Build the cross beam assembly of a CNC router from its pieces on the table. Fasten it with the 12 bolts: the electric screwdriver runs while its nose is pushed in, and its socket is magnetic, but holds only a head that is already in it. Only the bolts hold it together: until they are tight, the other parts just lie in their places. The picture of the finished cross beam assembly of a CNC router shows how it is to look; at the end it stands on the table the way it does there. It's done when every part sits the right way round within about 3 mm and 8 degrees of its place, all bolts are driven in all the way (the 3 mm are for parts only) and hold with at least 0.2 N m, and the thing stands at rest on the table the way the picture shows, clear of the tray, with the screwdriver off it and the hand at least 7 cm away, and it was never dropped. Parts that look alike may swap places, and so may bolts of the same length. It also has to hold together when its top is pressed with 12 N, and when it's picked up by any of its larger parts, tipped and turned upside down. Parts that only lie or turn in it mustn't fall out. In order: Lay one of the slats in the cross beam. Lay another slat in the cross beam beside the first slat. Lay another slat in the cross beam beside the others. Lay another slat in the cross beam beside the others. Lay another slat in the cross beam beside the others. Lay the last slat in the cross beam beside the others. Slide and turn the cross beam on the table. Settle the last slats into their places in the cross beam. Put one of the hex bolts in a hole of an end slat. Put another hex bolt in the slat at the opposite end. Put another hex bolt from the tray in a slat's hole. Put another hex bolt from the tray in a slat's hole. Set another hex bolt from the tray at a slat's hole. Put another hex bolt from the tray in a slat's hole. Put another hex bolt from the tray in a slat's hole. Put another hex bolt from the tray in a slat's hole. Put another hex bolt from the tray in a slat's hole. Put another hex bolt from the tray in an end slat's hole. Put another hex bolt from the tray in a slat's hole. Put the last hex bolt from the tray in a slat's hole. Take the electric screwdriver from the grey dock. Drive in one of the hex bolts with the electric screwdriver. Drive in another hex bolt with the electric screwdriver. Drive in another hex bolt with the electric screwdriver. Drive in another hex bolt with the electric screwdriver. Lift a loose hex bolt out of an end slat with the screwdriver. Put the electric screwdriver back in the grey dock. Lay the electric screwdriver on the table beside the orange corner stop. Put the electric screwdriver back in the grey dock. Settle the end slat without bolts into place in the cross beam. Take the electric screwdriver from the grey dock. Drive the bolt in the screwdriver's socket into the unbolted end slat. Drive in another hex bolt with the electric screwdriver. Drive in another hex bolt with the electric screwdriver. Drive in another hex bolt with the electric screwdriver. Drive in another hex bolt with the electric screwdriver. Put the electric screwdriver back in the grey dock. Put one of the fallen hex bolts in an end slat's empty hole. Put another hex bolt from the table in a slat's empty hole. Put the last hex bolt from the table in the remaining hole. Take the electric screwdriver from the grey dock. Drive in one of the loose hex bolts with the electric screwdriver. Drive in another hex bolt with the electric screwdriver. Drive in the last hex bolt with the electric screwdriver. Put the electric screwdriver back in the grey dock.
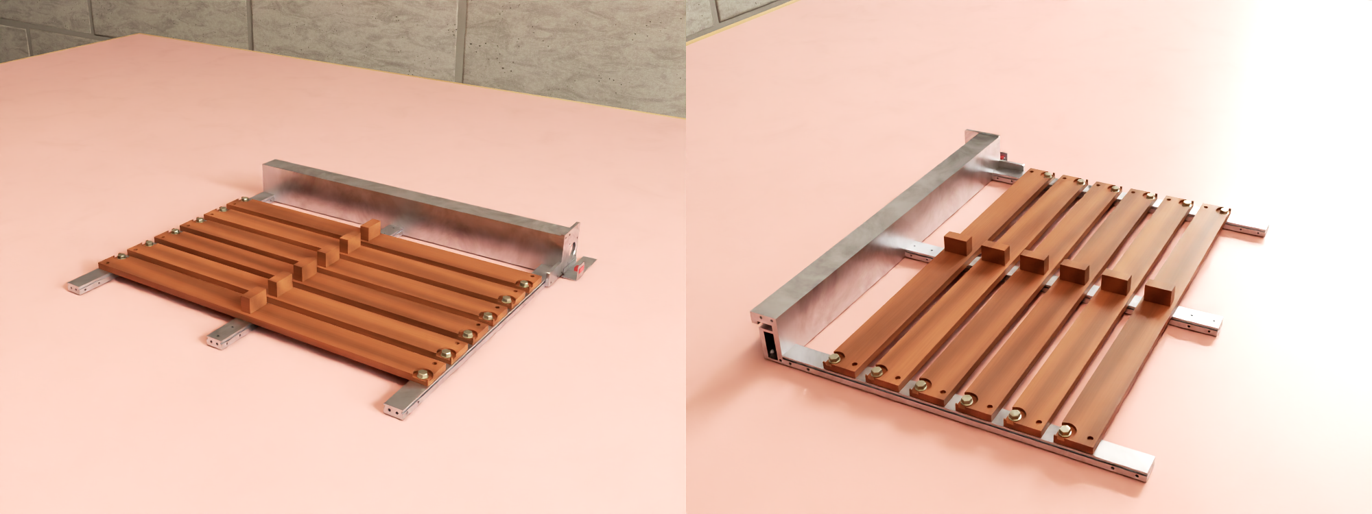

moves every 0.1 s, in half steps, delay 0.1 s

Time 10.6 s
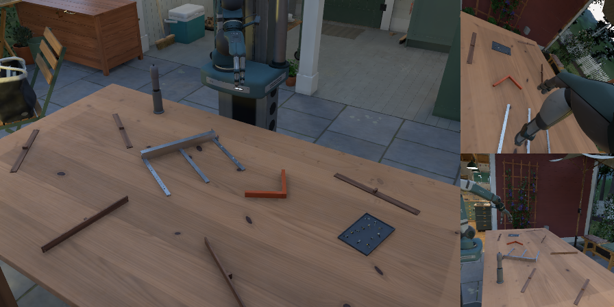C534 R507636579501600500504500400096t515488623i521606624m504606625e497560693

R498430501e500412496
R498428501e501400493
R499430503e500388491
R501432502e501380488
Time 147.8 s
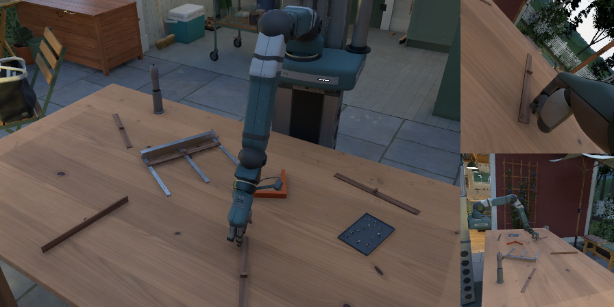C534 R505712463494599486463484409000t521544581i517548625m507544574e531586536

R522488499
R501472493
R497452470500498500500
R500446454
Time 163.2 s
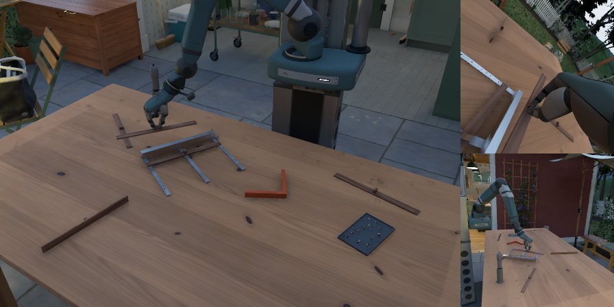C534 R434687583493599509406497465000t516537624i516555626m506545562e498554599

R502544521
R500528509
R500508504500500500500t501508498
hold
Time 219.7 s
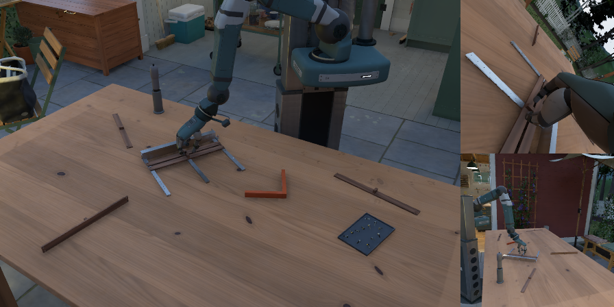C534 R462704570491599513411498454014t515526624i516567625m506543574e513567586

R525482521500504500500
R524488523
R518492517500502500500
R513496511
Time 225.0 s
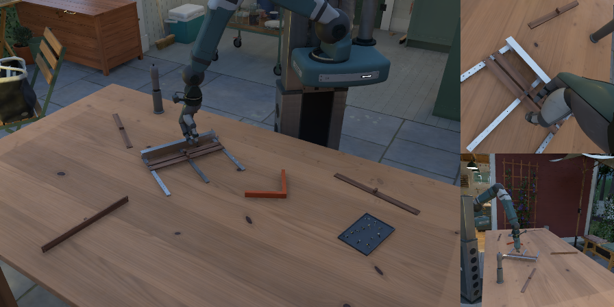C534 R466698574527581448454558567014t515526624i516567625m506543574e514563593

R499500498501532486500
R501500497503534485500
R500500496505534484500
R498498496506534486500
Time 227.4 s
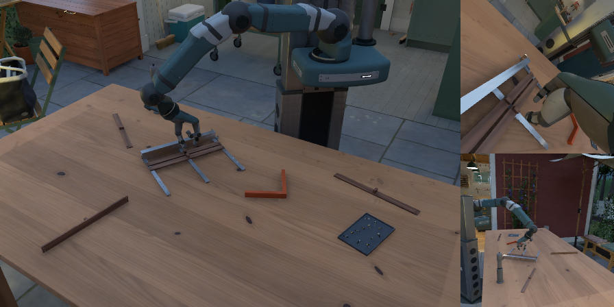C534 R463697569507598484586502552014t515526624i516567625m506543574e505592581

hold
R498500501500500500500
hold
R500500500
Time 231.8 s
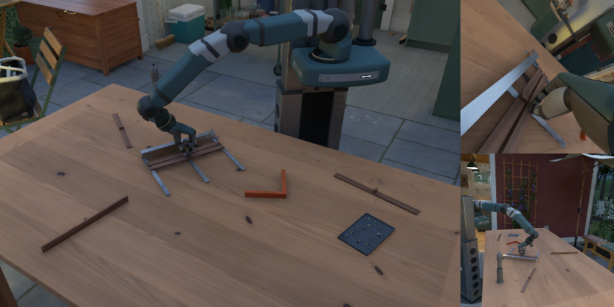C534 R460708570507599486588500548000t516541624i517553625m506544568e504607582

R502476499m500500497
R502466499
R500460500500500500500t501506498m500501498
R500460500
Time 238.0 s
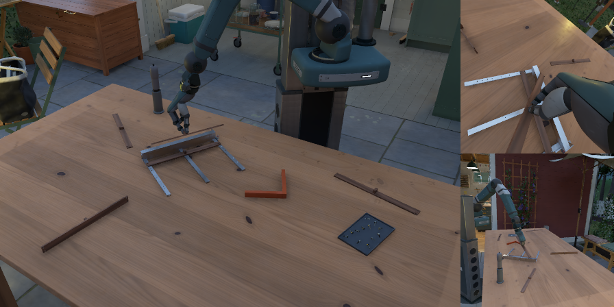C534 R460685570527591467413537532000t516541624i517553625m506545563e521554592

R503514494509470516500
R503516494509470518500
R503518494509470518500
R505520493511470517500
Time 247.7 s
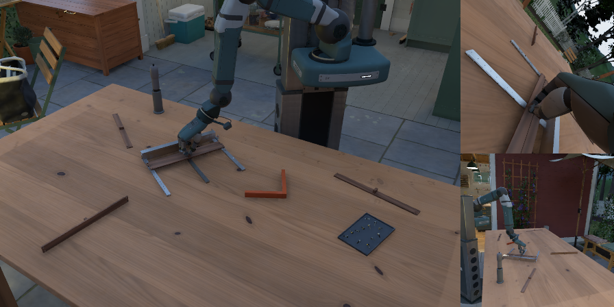C534 R461707570487598512411494454000t516541624i517553625m506545563e511571586

R501490502498504496500
R501492502497506495500
R498496501498504496500
R497500499499502498500
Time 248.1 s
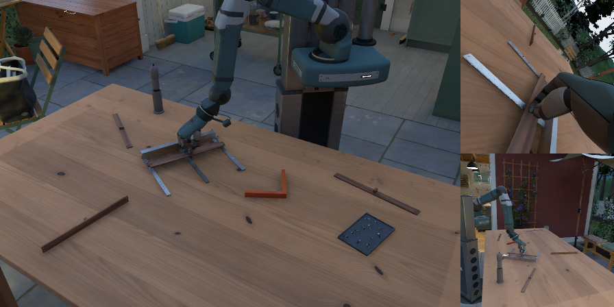C534 R461706570490599511410496456000t516541624i517553625m506545563e512569586

R499500498499502498500
hold
hold
hold
hold
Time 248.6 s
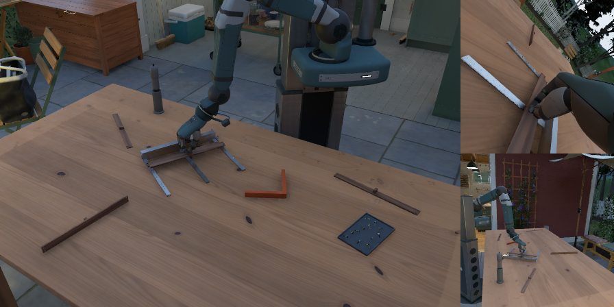C534 R461706570491599510410496457000t516541624i517553625m506545563e512569586

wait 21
R500502500
R498506496501500497500
R498510496
R499508498t500506498
R500504500
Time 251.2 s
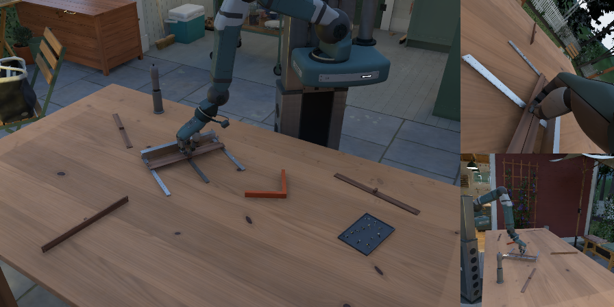C534 R461707569492599511410498457000t516541624i517553625m506545563e512570586

R500502500
R498502501t501506498
R498502501
hold
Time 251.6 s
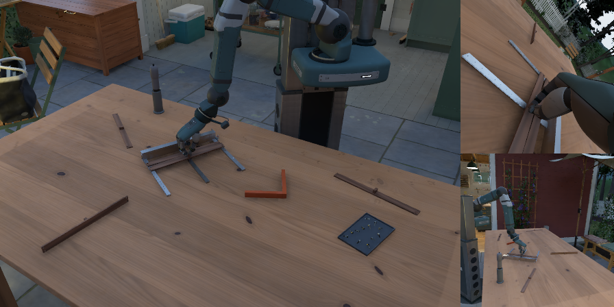C534 R461708569492599511410497457000t516541624i517553625m506545563e511571586

R500500500502498499500
R501500502501498502500
R501502502
R501504502499500503500
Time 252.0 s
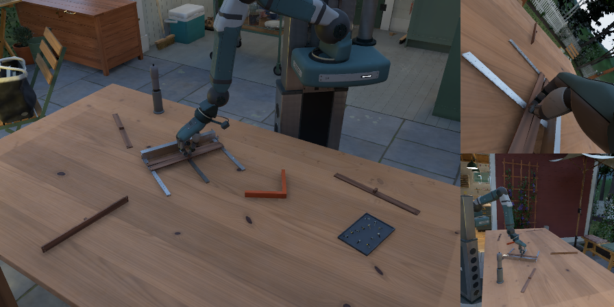C534 R461708570491599511410497456000t516541624i517553625m506545563e511571586

R500504500499500503500
R502504499
hold
hold
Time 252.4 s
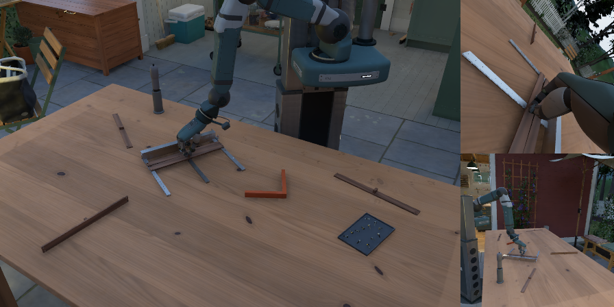C534 R461708569490599511410496456000t515541624i517553625m506545563e511571586

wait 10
Rt502506499
hold
Rt502506498
hold
hold
hold
hold
hold
hold
Rt503506498
hold
hold
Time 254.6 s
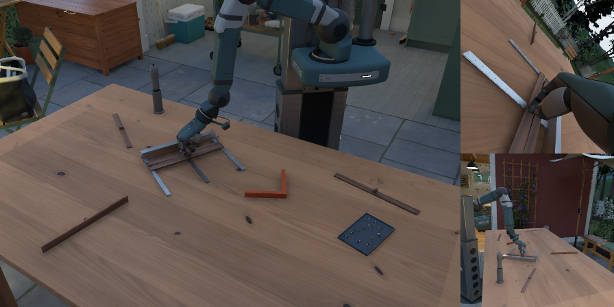C534 R461708569490599511410496456000t515541624i517553625m506545563e511571586

Rt502506498
hold
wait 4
R500502500
R500498500
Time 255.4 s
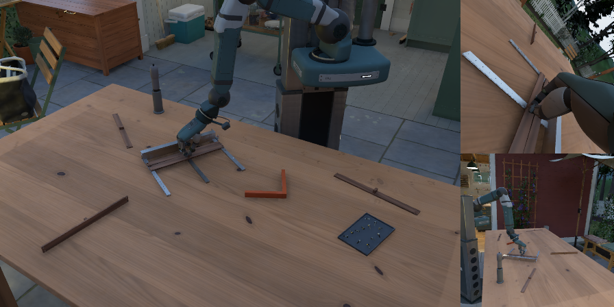C534 R461708569490599511410496456000t516541624i517553625m506545563e511572586

R500492500
R500488500
R501488502500502500500
R501490502499504498500
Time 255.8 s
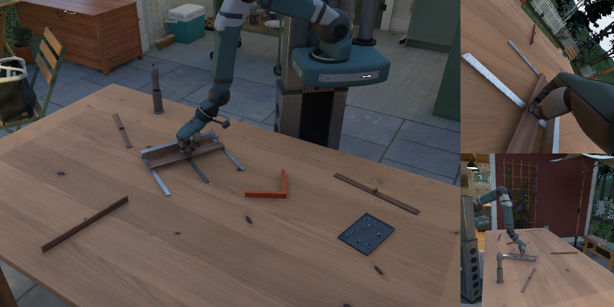C534 R461706570490599510410496457000t516541624i517553625m506545563e512570586

R500494500498504496500
R500498500500504496500
hold
hold
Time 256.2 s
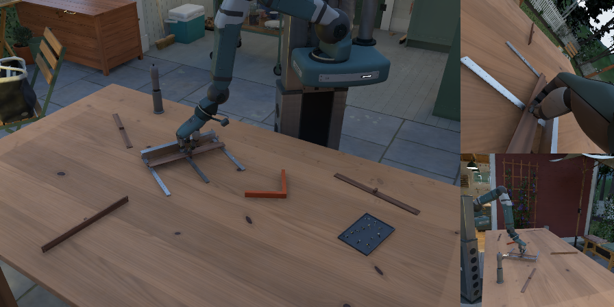C534 R461706570493599510409497459000t516541624i517553625m506545563e512569586

R500500500500500500500
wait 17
Rt501506498
hold
hold
R501504497499500498500
R501508493
R501508493499500498500
R501506497
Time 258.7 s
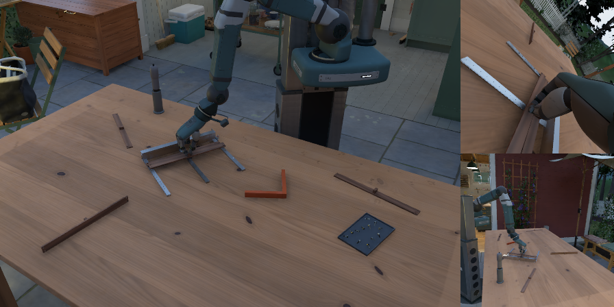C534 R461707569494599509409498459000t516541624i517553625m506545563e512569586

R500504500
R500502500
R500502500
R499502503503498501500
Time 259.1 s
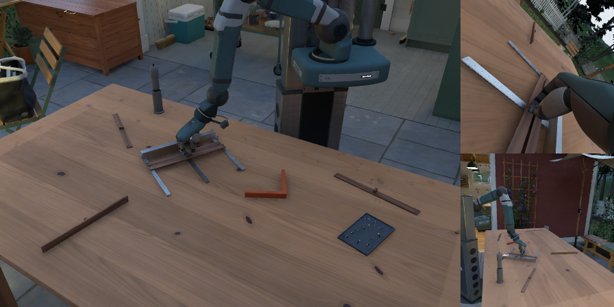C534 R461708569494599509409499459000t516541624i517553625m506545563e512570586

R497500504503496501500
R497500504503496501500
R499502503501498502500
R501502502500500504500
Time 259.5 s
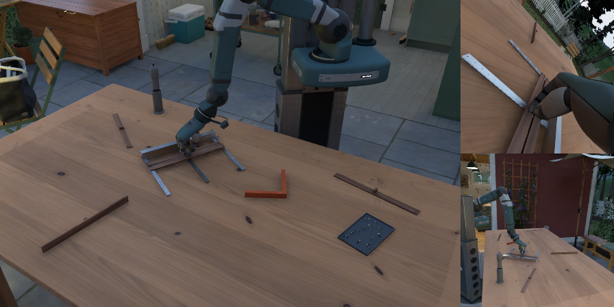C534 R461708569493599511410499457000t516541624i517553625m506545563e511571586

R500504500
R500504500499500503500
R502504499
hold
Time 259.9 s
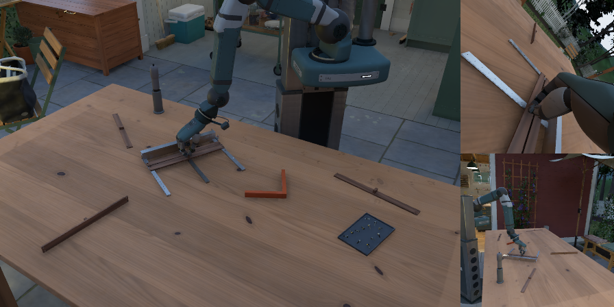C534 R461709569491599510410496457000t516541624i517553625m506545563e511572586

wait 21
R500502500
R500498500501500497500
R501498497502500495500
R501498497500502496500t501507498
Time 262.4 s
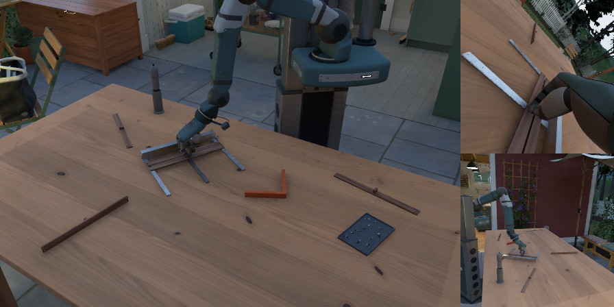C534 R461708569492599511410497457000t516541624i517553625m506545563e511571586

hold
hold
hold
R502502499499500503500
R503504501
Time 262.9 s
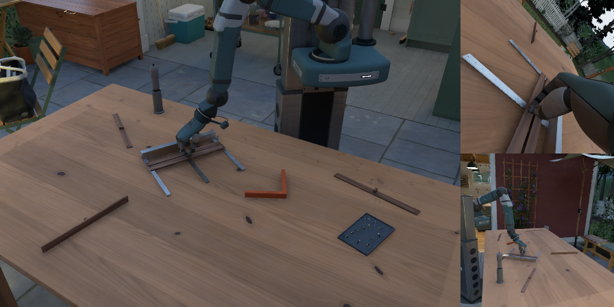C534 R461708569494599510409499458000t516541624i517553625m506545563e511571586

R503504501499500503500
R500504500499500503500
R500504500
hold
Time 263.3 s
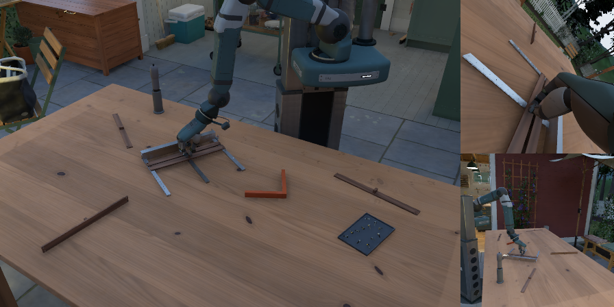C534 R461709569491599510409496458000t516541624i517553625m506545563e511572585

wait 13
Ri500494498
hold
hold
hold
hold
hold
hold
Ri501493498
hold
hold
hold
Rt501504499i501496499
Rt500501500i500499500
Rt500498500i500502500
Rt500496500i499504500
Rt500493500i499507500m500500501
Rt500484500i499515499m500498504
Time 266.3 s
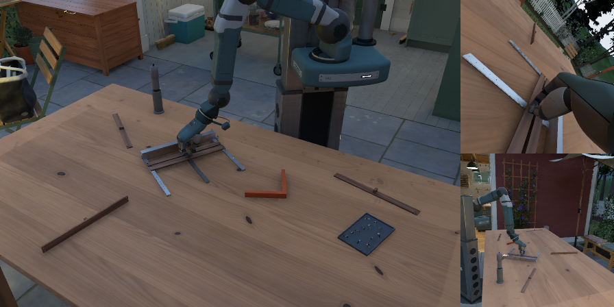C534 R461709569491599510410496458000t516540624i516554625m506545563e511572585

Rt500482500i499516499m500497505
Rt500483500i499513499m500499507
Rt499487501i499502501m500500506
Rt499491501i500497501m500501505
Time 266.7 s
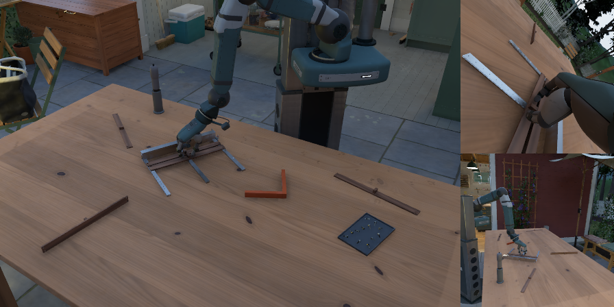C534 R461709569491599510410496458015t516526623i515570624m506542568e511572585

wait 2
Rt499497501m500500501
hold
Rt500499502
Rt500500501
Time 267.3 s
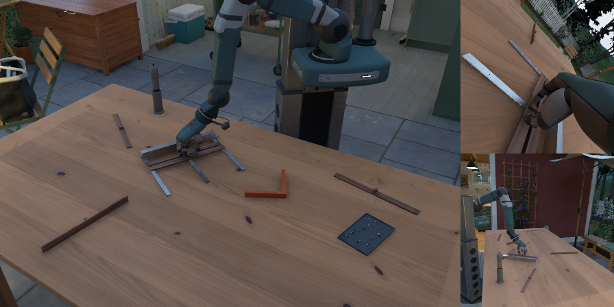C534 R461709569492599510409496458019t515522624i515568625m506543573e511571585

hold
Rt499501501
Rt499501501
Rt499502501
Rt499502500
R500506500t499503500m500501501
R500502500t499503499
R500494500t499503499
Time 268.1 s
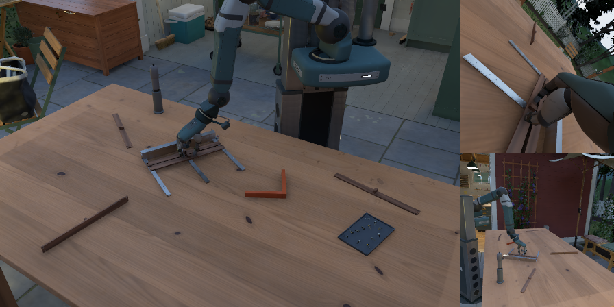C534 R461708569492599510409497458016t515524625i515568625m506543574e511571586

R503486501
R511476508
R518474513500502500500t501500500
R524480519498504501500
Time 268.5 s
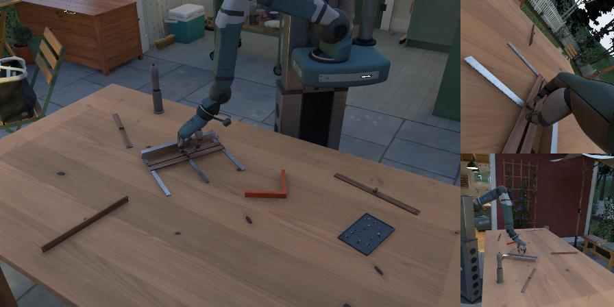C534 R463705570491599510409496458014t514527625i515568625m506544574e513568586

R528486522
R521492518500502500500
R514496513
hold
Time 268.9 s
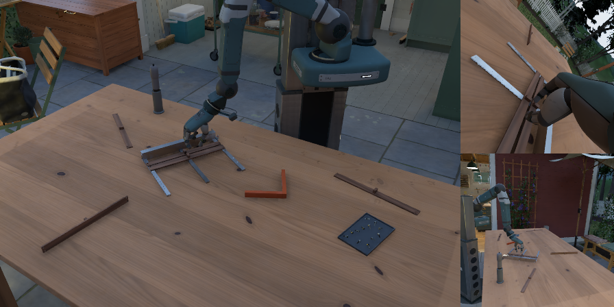C534 R468702574491599510408496460014t515527625i515568625m506544574e514564588

hold
hold
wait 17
Rt500502500
R490500494502498499500t500503499i500498499
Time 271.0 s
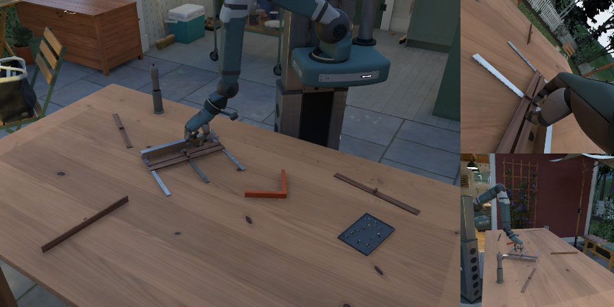C534 R468702574491599510408496460014t515527625i515568625m506544574e514564588

R474500482505492497500t501507499i501494499m500500497
R466510475507488496500t500508498i501493499
R464522476506490499500m500500497
R475528484504494500500i500496499m500500497
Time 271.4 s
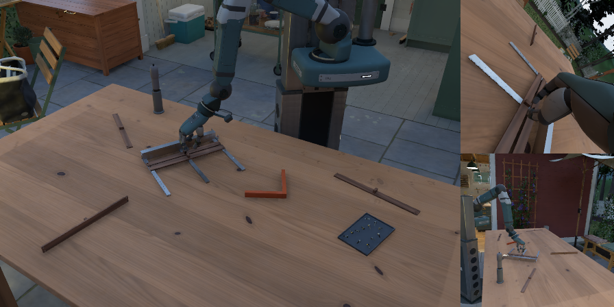C534 R463704571493599513411499455004t516534623i516562624m506544572e514565587

R491528491t500493501i499504501m500500502
R500518496500500500500m500499503
R502508499
R500502500m500500502
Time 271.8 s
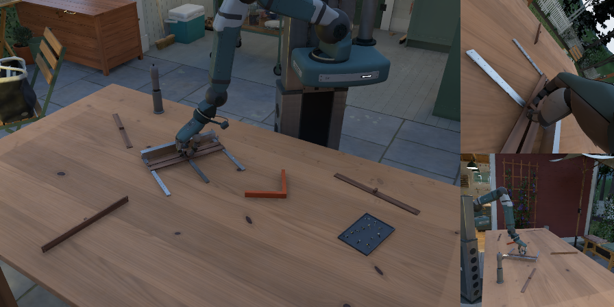C534 R461708569493599514412500453009t516529624i516564625m507543573e511571585

hold
Rt500505500i500497500
Rt500504500
Ri500496500
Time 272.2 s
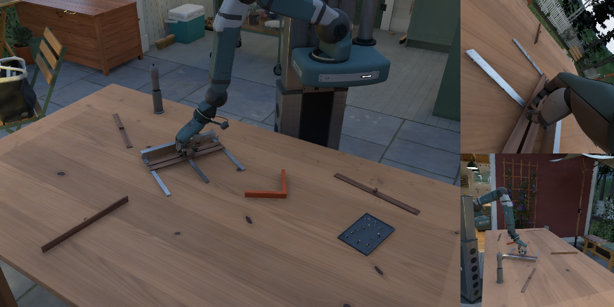C534 R460708569492599514412500453008t516530624i515564625m507543574e511571585

Rt499503500i500496500
Ri500496500
Rt500503500i501496500
Rt500503500i500495500
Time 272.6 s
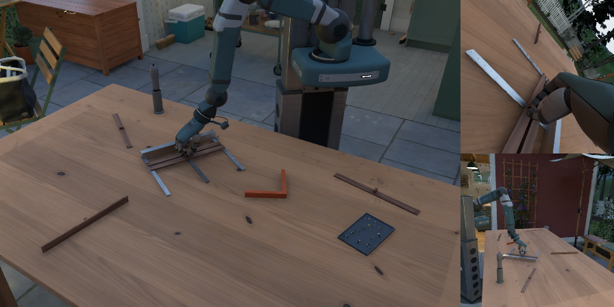C534 R460708569492599514412500453002t515534624i516559625m507543574e511571585

hold
Rt500498500i500495500
Ri501494500
Rt500502500i500497499
